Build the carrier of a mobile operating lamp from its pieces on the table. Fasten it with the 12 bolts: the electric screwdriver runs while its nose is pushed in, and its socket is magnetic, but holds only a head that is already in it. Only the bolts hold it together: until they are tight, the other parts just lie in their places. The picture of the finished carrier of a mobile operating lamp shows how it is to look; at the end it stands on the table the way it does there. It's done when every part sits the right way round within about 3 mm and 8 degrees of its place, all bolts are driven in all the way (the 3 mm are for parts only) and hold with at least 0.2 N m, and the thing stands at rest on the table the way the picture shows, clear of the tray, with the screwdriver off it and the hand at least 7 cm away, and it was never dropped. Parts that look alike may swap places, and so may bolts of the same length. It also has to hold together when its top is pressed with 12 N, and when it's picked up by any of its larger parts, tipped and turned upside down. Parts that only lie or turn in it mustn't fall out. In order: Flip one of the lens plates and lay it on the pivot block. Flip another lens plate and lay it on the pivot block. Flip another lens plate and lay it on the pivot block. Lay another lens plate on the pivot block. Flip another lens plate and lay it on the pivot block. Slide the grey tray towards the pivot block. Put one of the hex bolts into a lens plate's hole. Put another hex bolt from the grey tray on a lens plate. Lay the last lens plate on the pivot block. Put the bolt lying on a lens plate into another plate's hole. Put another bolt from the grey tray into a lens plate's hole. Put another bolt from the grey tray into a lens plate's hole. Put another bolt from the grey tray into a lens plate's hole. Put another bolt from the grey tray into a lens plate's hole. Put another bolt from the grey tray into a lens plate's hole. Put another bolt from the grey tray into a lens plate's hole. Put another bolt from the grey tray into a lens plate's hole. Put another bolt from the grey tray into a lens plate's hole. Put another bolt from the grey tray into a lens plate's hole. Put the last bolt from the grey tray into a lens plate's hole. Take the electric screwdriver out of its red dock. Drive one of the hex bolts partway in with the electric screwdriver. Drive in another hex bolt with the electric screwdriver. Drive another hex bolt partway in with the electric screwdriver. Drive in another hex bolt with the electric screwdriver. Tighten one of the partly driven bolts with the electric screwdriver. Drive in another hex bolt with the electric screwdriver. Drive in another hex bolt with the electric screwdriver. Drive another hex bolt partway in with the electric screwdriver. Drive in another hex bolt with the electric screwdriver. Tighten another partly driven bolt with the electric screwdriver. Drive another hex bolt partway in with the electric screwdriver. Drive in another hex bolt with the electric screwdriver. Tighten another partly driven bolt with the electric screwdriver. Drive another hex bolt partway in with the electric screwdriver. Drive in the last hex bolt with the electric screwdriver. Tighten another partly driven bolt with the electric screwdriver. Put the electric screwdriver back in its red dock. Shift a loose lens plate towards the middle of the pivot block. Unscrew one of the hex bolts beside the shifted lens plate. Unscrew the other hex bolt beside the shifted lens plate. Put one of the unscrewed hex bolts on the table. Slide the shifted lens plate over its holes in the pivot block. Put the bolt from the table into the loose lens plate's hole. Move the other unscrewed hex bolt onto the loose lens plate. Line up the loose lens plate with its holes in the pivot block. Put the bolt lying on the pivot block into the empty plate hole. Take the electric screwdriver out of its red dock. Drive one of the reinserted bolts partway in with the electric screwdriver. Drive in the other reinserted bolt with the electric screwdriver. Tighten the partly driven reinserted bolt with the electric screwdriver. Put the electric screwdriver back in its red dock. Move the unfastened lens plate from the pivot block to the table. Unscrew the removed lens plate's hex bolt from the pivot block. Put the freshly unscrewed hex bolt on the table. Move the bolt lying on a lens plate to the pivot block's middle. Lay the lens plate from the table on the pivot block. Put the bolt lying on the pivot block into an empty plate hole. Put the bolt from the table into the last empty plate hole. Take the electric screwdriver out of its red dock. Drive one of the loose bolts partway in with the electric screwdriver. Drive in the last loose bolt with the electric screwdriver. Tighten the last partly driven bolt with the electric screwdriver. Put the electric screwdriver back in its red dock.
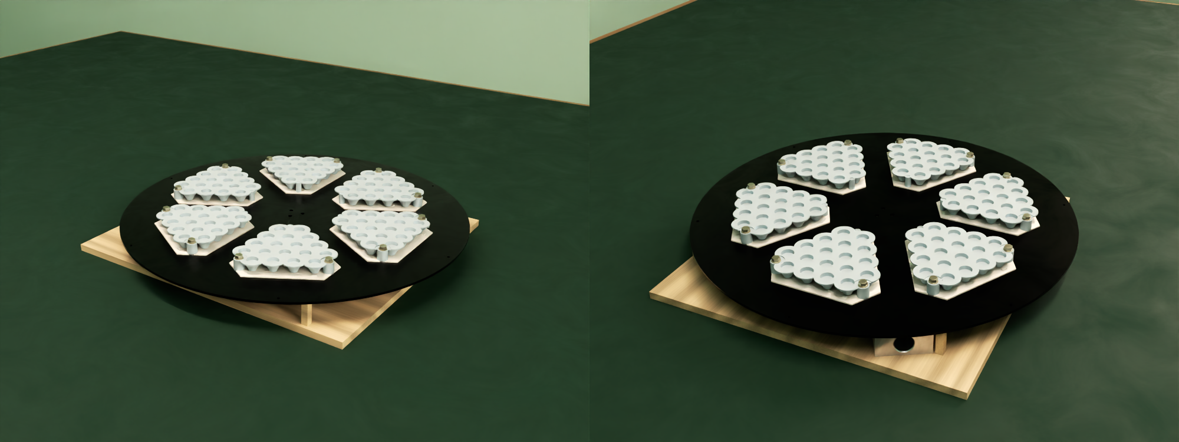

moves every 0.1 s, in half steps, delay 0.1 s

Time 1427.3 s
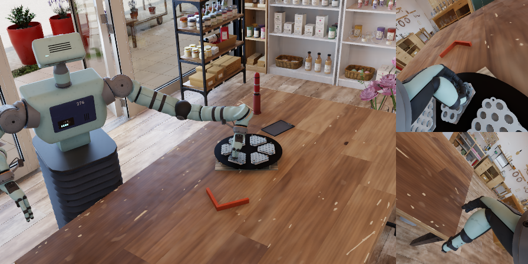C529 R336717522502600499568498427081t513489603i518587605m503589605e248683557 L522746625475597506502495600000t515465589i516456590m506463556e469706675

hold
hold
hold
hold
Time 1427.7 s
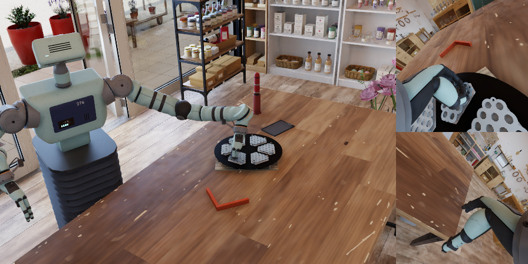C529 R336717522502600499568498427081t513489603i518587605m503589605e248683557 L522746625475597506502495600000t515465589i516456590m506463556e469706675

hold
hold
hold
hold
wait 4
